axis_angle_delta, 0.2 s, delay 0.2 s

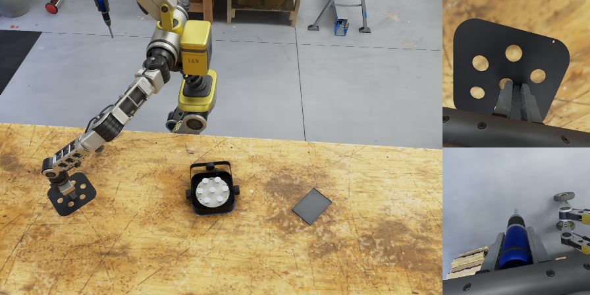R 480 -340 289, 0 0 -100, -100 0 0, 34. L 388 592 15, 0 0 -100, -74 68 0, 14. Base. Camera -311 1175 1245, 7 -59 -81, -99 -11 0

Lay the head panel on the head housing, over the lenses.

right position: 0.0 0.0 0.1; gripper: 2.4
left position: -0.1 0.1 0.6; gripper: 0.0
base: 0.0 0.0 0.0
